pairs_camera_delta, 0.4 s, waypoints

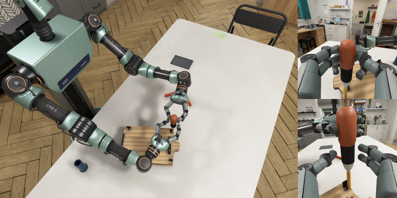R 116 128 968, 59 -70 41, 81 47 -36, 43, tips 0 -31 145, 12 30 146, -12 30 147. L 121 90 932, -29 83 -48, -95 -22 21, 27, tips 0 23 144, 12 -22 146, -12 -22 146. Base. Camera 1088, -5 -56 -83

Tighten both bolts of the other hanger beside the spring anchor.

R: position x=+0 y=-2 z=-1 rotation rx=-0.1 ry=+0.0 rz=+0.1 grip=+1 thumb thumb_x=+0 thumb_y=+0 thumb_z=+0 index index_x=+0 index_y=+1 index_z=+0 middle middle_x=+0 middle_y=+0 middle_z=+0 | L: position x=+0 y=-1 z=+0 rotation rx=+0.0 ry=-0.1 rz=+0.1 grip=-15 thumb thumb_x=+0 thumb_y=-32 thumb_z=-16 index index_x=+0 index_y=+26 index_z=-11 middle middle_x=+0 middle_y=+28 middle_z=-12 | base forward=+0 left=+0 turn_left=+0.0
